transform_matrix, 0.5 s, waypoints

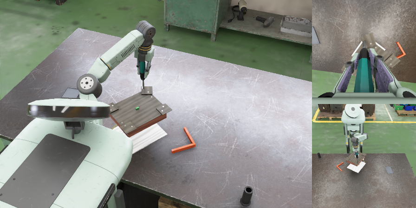R 800 60 331, -1 9 -100, 7 -99 -9, 27. Base. Camera -470 -560 1448, 67 29 -69, 39 -92 -1
matrix: 0.998 0.067 -0.015 0.800 0.068 -0.994 0.090 0.060 -0.008 -0.091 -0.996 0.331; gripper: 0.027
base: 0.000 0.000 0.000

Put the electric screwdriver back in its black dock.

matrix: 0.997 0.072 -0.014 0.800 0.073 -0.994 0.087 0.060 -0.008 -0.087 -0.996 0.332; gripper: 0.000
